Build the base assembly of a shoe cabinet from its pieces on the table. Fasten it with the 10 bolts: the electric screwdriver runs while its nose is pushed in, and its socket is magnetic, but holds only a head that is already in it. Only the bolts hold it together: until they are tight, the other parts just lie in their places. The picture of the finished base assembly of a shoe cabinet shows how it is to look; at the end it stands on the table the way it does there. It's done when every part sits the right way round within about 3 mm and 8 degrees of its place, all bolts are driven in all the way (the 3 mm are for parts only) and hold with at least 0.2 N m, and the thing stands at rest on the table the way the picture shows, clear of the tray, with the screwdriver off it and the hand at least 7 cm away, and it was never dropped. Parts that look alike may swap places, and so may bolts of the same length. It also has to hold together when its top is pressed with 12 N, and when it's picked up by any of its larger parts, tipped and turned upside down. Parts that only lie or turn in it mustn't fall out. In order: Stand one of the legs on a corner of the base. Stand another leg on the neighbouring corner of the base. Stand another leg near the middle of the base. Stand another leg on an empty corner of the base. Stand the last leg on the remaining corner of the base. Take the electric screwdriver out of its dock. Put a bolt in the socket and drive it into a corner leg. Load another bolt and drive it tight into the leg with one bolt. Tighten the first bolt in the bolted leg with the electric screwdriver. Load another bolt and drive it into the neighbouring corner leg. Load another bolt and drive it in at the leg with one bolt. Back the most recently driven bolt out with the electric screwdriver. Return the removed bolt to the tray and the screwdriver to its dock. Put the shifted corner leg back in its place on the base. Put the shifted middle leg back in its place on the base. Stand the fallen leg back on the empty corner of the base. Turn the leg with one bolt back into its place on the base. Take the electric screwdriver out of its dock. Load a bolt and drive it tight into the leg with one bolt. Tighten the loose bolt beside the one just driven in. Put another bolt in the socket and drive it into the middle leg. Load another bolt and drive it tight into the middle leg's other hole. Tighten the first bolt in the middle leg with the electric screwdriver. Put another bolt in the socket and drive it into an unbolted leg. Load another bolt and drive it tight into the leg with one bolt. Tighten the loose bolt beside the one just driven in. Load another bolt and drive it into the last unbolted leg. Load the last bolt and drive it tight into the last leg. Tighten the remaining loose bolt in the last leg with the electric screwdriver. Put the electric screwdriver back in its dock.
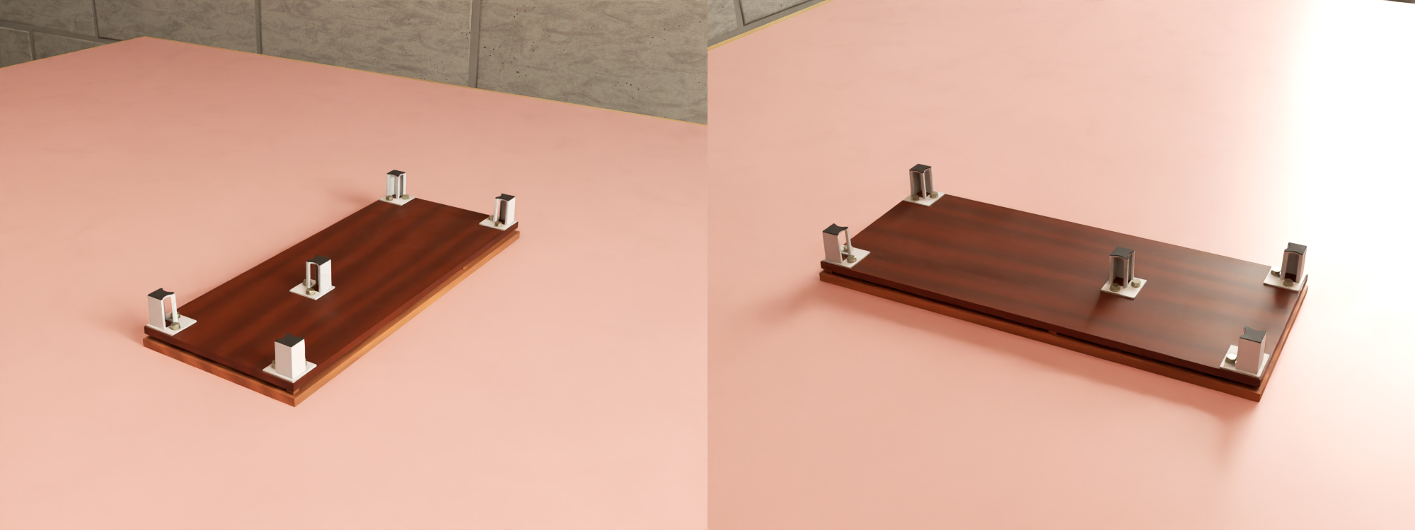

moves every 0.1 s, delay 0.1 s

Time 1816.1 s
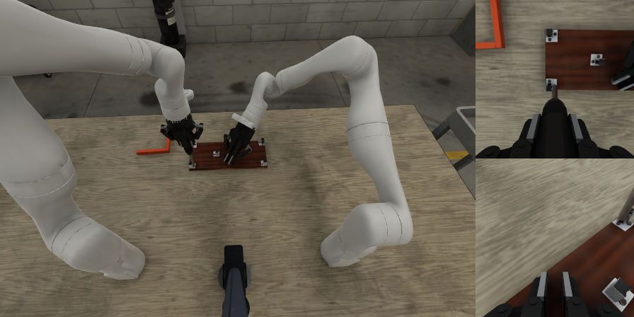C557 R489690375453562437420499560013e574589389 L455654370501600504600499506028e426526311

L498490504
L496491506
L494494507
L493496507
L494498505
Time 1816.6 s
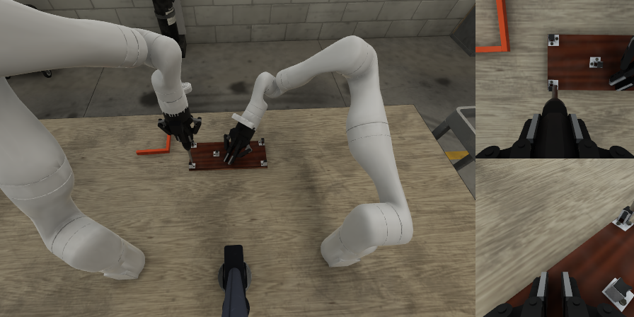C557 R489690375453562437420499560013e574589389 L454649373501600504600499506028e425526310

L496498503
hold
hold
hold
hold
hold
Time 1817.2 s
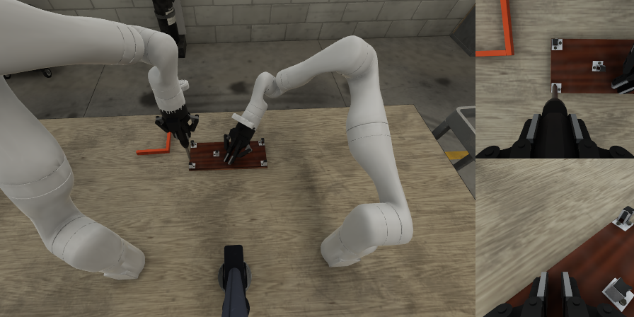C557 R489690375453562437420499560013e574589389 L452649374501600504600499506028e424526311

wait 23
L500500500
L500502500
L500504499
L500506499
L501507499
L500508499
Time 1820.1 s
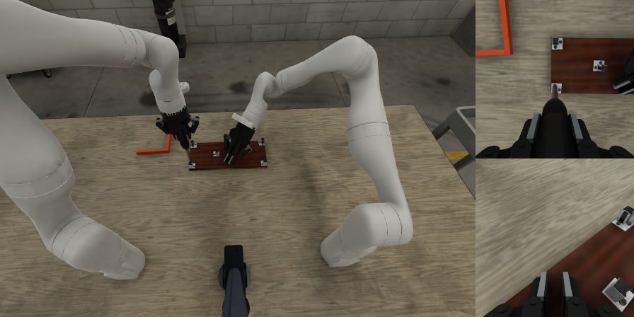C557 R489690375453562437420499560013e574589389 L452651374501600504600499506028e425526311

L500506498
L499505499
L500503499
L500502500
L500501500
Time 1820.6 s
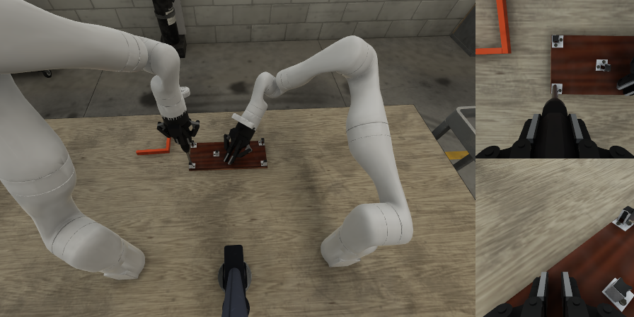C557 R489690375453562437420499560013e574589389 L452654373501600504600499506028e426527313

L500501500
L500502500
L500502500
L500503499
L500502500
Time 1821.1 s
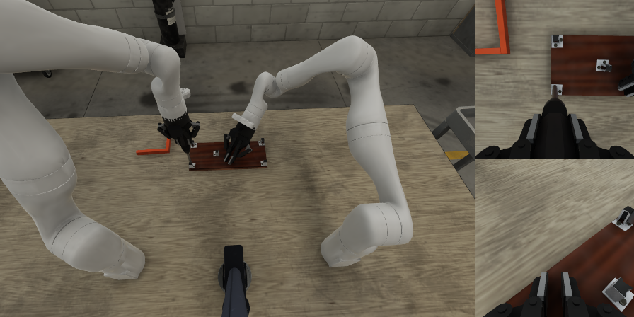C557 R489690375453562437420499560013e574589389 L452655373501600504600499506028e426527314

L500503500
L499503499
L499504499
L499505498
hold
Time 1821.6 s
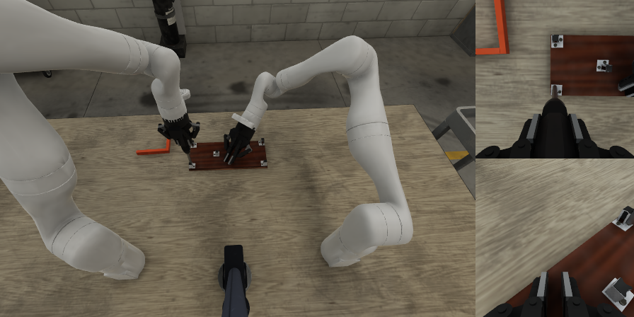C557 R489690375453562437420499560013e574589389 L452656373501600505600498506028e426527314

hold
L499504499
L499504498
L500503499
hold
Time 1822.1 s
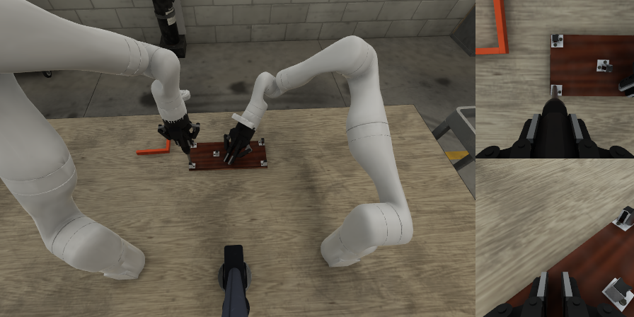C557 R489690375453562437420499560013e574589389 L452657373502600505600498506028e426527314

hold
hold
hold
hold
L499502499
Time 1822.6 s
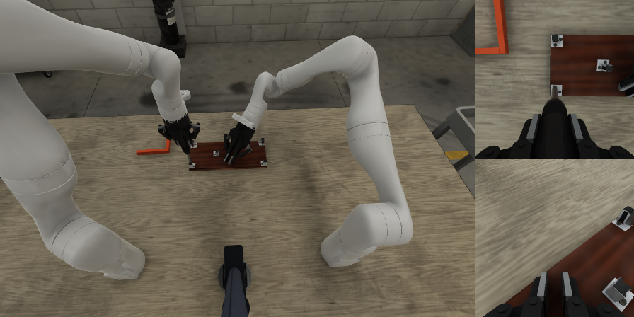C557 R489690375453562437420499560013e574589389 L452657373501600505600499506028e426527314

L500500500
L500499500
hold
L500500500
hold
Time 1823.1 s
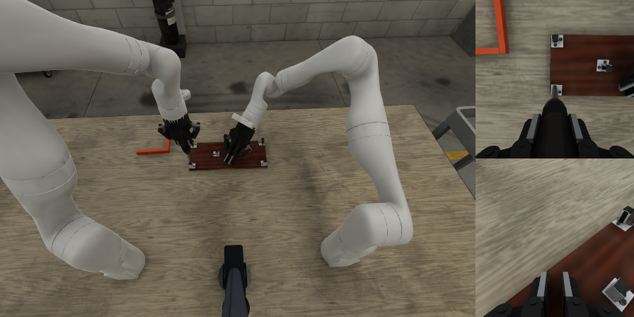C557 R489690375453562437420499560013e574589389 L452656373501600505600499506028e426527314

hold
hold
hold
hold
hold
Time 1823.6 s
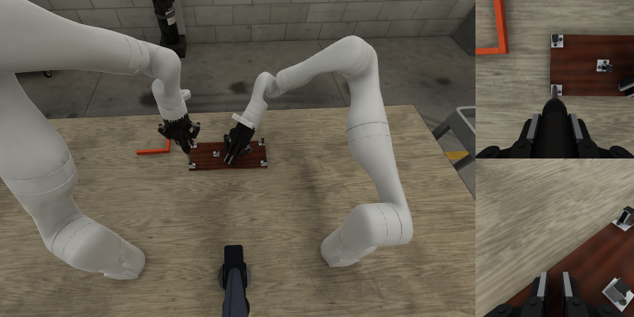C557 R489690375453562437420499560013e574589389 L452656373501600505600499506028e426527314

hold
hold
hold
hold
hold
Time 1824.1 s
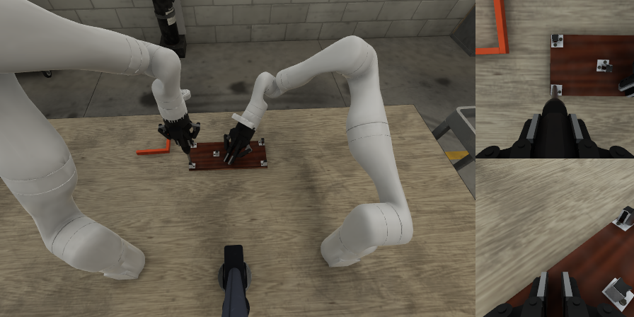C557 R489690375453562437420499560013e574589389 L452656373501600505600499506028e426527314

L500501499
L500503499
L500505498
hold
L500505499
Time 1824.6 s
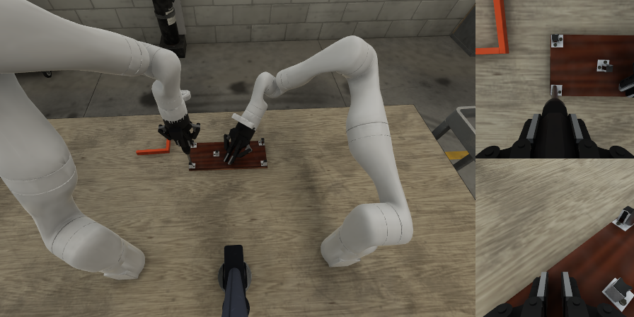C557 R489690375453562437420499560013e574589389 L452657373501600505600499506028e426527314

hold
hold
hold
L499504498
hold
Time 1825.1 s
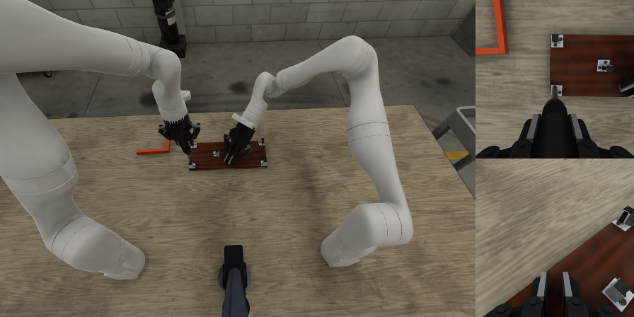C557 R489690375453562437420499560013e574589389 L452657373501600505600499506028e426527314

hold
hold
hold
hold
hold
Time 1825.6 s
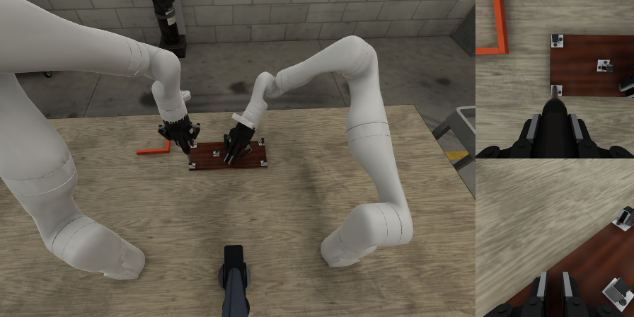C557 R489690375453562437420499560013e574589389 L452657373501600505600498506028e426527314

hold
hold
hold
hold
L499503499
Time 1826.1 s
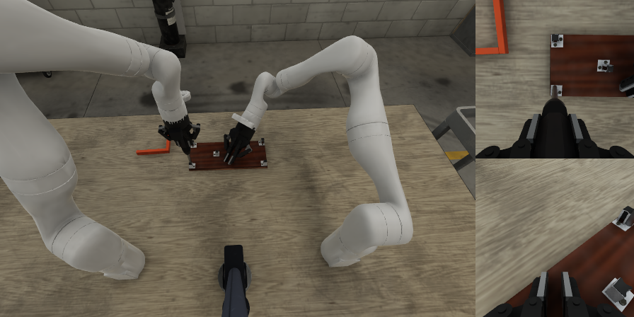C557 R489690375453562437420499560013e574589389 L452657373501600505600498506028e426527314

hold
L499504499
hold
hold
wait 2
L500501499
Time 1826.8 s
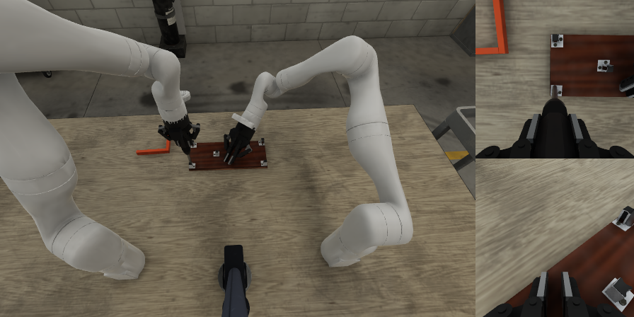C557 R489690375453562437420499560013e574589389 L452657373501600505600498506028e426527314

L500498500
L500498500
hold
hold
hold
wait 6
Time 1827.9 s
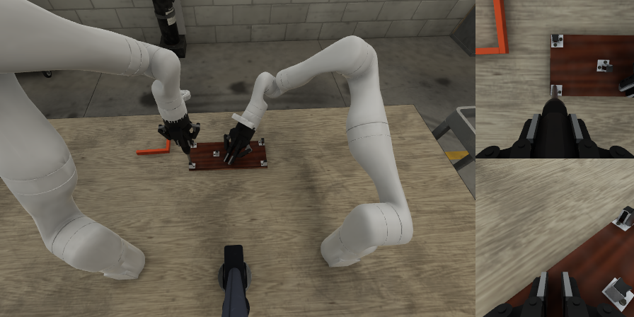C557 R489690375453562437420499560013e574589389 L452657373501600505600498506028e426527314

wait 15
L500499500
L500499500499500501500
L500498500
L500496500
L500493500
L500490501
L500489501
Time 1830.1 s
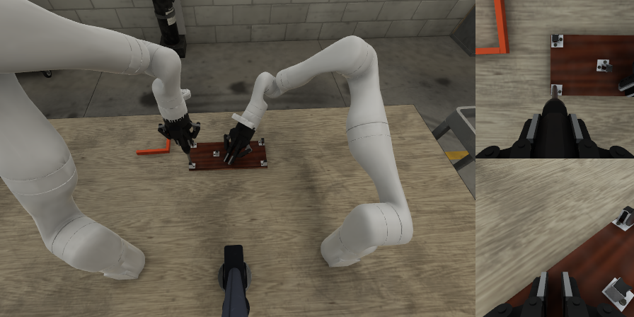C557 R489690375453562437420499560013e574589389 L452656373501600504600499506028e426527314

R501500501 L500485502
R502497502 L499481502
R504490505 L493478502500499499500
R506484508 L485478501
R511480509501502499500 L474480499500499500500
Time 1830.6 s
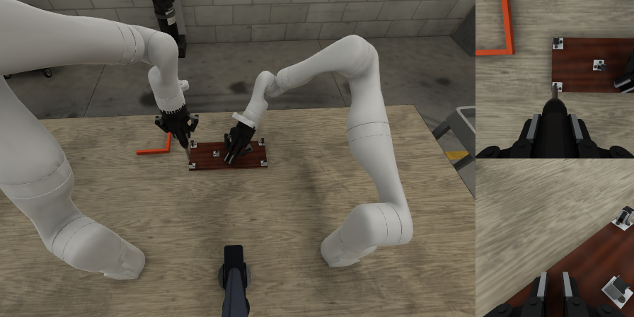C557 R490688376453562437420500560013e575588389 L451647374501600504600499507028e424525310

R517478509501504497500 L465485498500498500500
R524476509502508495500 L454489498500497500500
R531477506503511493500 L448492498
R537476504505515492500 L445494497500498500500
R541473502505518491500 L444495497500497500500
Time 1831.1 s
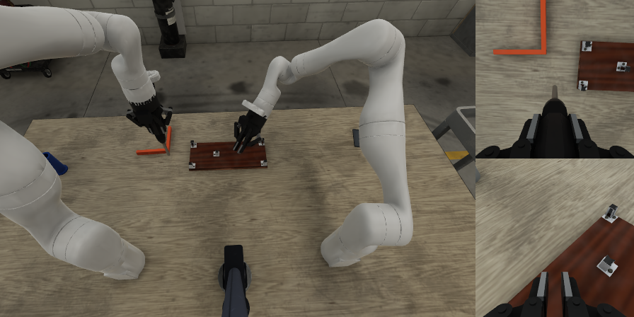C557 R500677380451567445427503568013e583574382 L431640373501600504600499510028e416523302

R545472502505521491500 L444495497500496501500
R545472501505522492500 L445494498500497501500
R545472503505522494500e519452442 L445494498500497501500
R543472503505521495500 L445494499500497500500
R541476503504520496500 L445494499500497500500
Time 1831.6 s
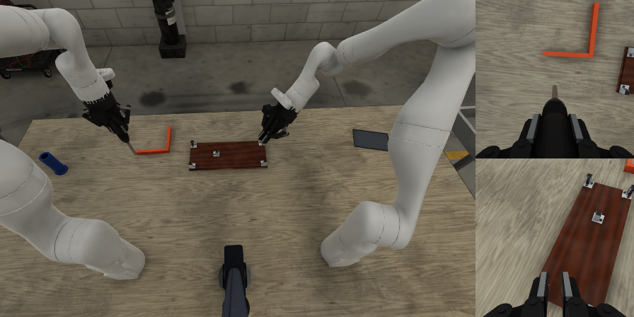C557 R523662382446579471458504591013e597545355 L401637372501600504599499515028e412522299

R534480501503517498500 L446494499500497500500
R525486501502512499500 L445495498500497501500
R515491501502508500500 L445496497
R507496501 L445496497499497500500
L445494499500497500500
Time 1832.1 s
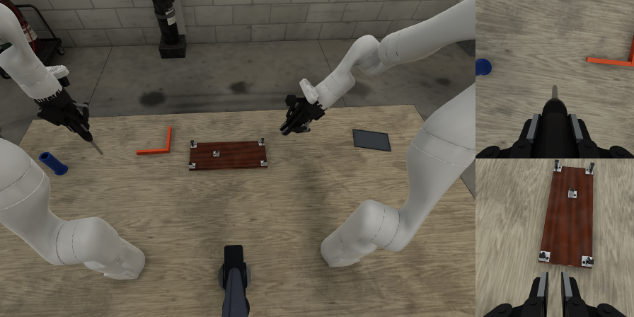C557 R539653383444582491485500599013e601533334 L372635371500600504598499520028e407524304

R500500500 L445493499500497500500e485507522
L445493499500497501500
L444495498500497501500
L445496497500497500500
L451495497
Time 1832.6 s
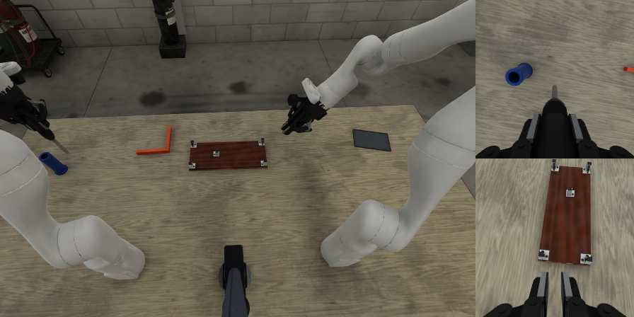C557 R540652383444582492485500599013e601533333 L342632371500600504597499525028e398528316

L459495498501498500500
L471497500
L481498499500499501500
L491499501
hold
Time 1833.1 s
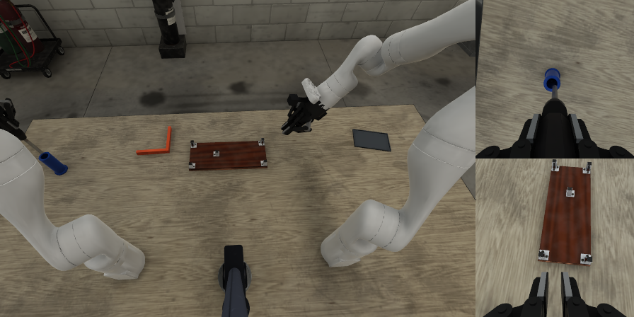C557 R540652383444582492485500599013e601533333 L323630370500600504596498528028e387532323

L500500500
hold
hold
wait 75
L500500500
L500503501
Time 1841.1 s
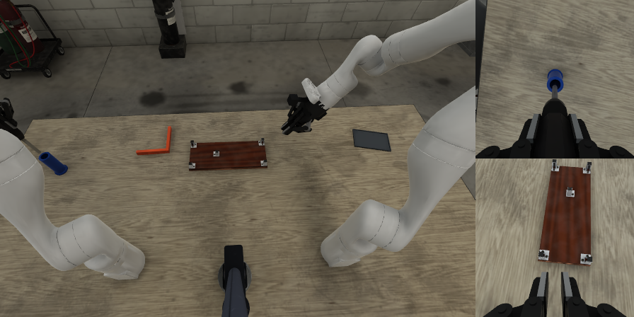C557 R540652383444582492485500599013e601533333 L322630370500600504596499528028e387533323

L500508501
L500513500
L500517500
L499520501
L500524500
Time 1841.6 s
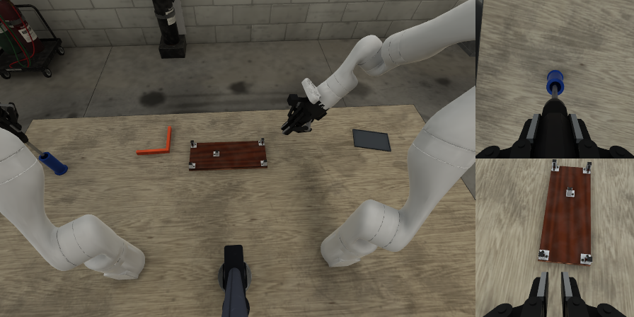C557 R540652383444582492485500599013e601533333 L322636370500600504596499528028e386533324

L500525500
L500526500
L500524500
L500522499
L500518500
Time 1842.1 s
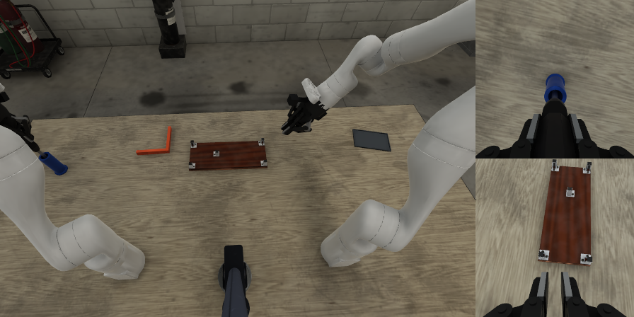C557 R540652383444582492485500599013e601533333 L322649370500600504596499528028e383536328

L500513500
L500508500
L500503500
hold
hold
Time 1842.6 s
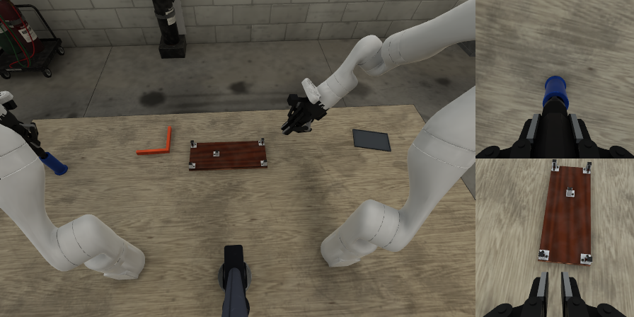C557 R540652383444582492485500599013e601533333 L322656370500600504596499528028e381538330

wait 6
L500501500
L499503500
L500504500
L500504500
L501505501
L500499500
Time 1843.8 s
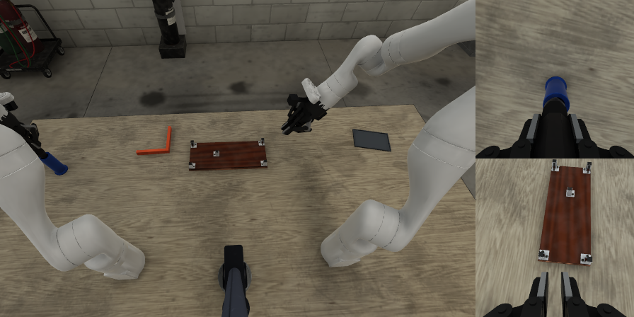C557 R540652383444582492485500599013e601533333 L322657370500600504596499528028e381538330

hold
hold
hold
L500499501
hold
hold
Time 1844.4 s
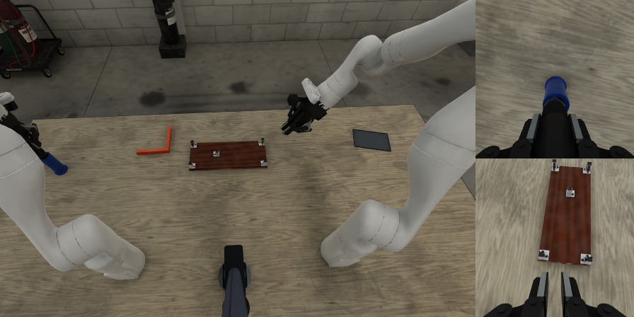C557 R540652383444582492485500599013e601533333 L322657370500600504596499528028e380538330

hold
L500499500
hold
L500500500
L500501501
L500503501
L500504500
L500504500
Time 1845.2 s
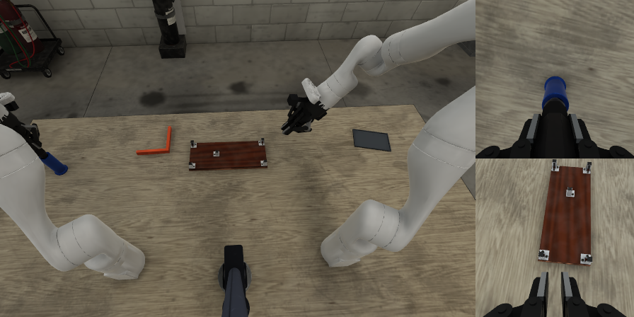C557 R540652383444582492485500599013e601533333 L322658370500600504596499528028e380538331

L499504501
L499504501
L499503501
L500499501501500500500
L499498501
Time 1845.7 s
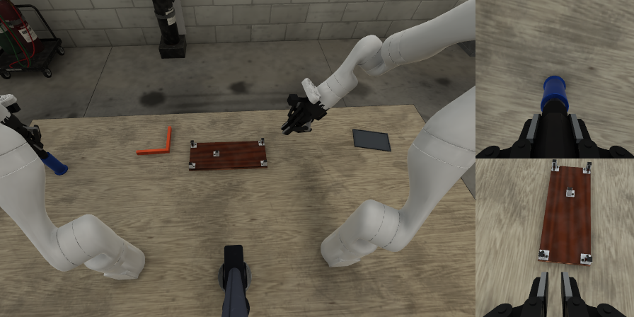C557 R540652383444582492485500599013e601533333 L322659370501600503596498528028e380539331

hold
hold
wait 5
L499500501501500501527
L499500502
hold
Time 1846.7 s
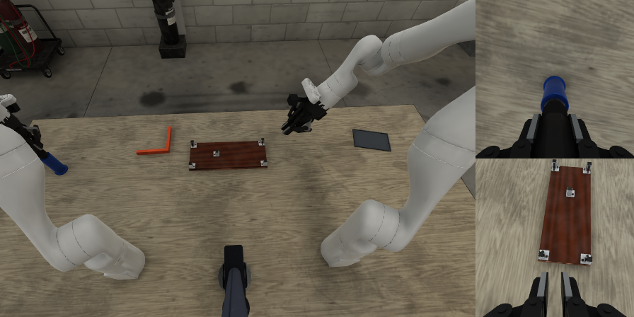C557 R540652383444582492485500599013e601533333 L322659370500600504596498528029e380539331

hold
hold
hold
L500499499
L500495500
L500490500
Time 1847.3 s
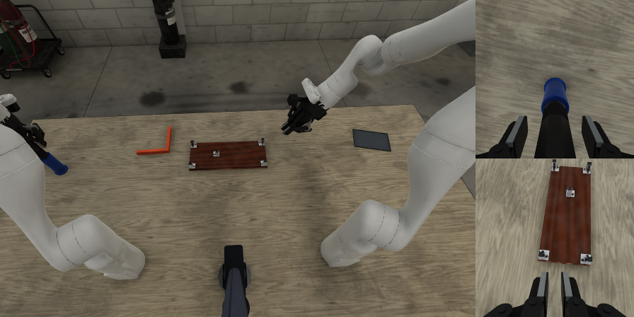C557 R540652383444582492485500599013e601533333 L322659371500600505596499528055e380539331

L499482500
L500474500
L500467500
L502465500
L501466499
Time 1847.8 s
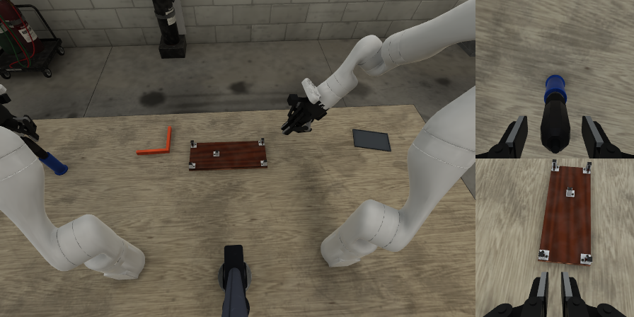C557 R540652383444582492485500599013e601533333 L322646370500600505596499528055e384535326

L501471500
L500479500
L500487500
L499493500
hold
